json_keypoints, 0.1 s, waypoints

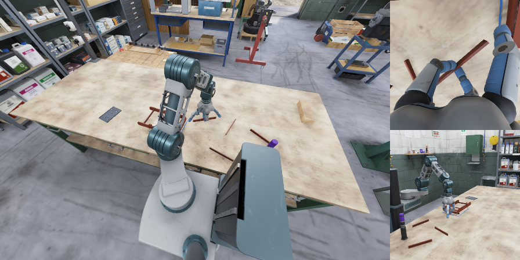R 47 -507 89, -1 0 -100, 43 -90 -1, 1, tips 0 -9 158, 107 0 151, 0 11 158, -107 0 151. Base. Head -75 54. Camera -41 92 778, 15 -57 -81, -97 -26 0
{"arm": {"points": [48.8, -507.0, 209.0, 43.0, -497.4, 89.1, 51.9, -516.3, 89.0], "thumb": [0.0, -8.7, 158.3], "index": [106.6, 0.0, 150.5], "middle": [0.0, 11.2, 158.0], "ring": [-107.2, 0.0, 150.9]}, "base": [0.0, 0.0, 0.000], "head": [-1.310, 0.942]}

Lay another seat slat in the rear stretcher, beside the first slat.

{"arm": {"points": [68.1, -503.8, 221.6, 61.6, -492.9, 101.9, 64.6, -512.6, 101.5], "thumb": [0.0, -3.3, 155.7], "index": [106.4, 0.0, 150.6], "middle": [0.0, 2.7, 153.9], "ring": [-106.1, 0.0, 150.9]}, "base": [-0.7, 0.0, 0.001], "head": [-1.302, 0.940]}
